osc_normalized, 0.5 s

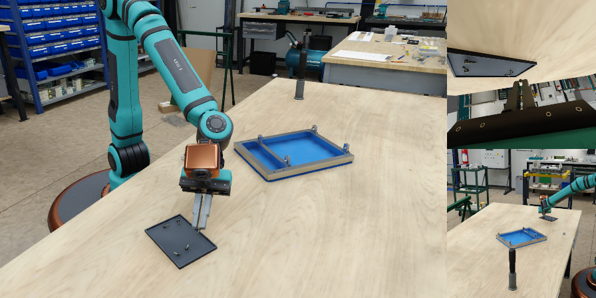R 573 -484 51, 14 -79 -60, 98 18 -1, 6. Base. Camera 812 -1023 518, -29 85 -44, 94 33 0

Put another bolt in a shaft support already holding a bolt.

[0.027, 0.667, 0.165, 0.446, 0.127, 0.235, 1.00, 0.000, 0.000, 0.000]
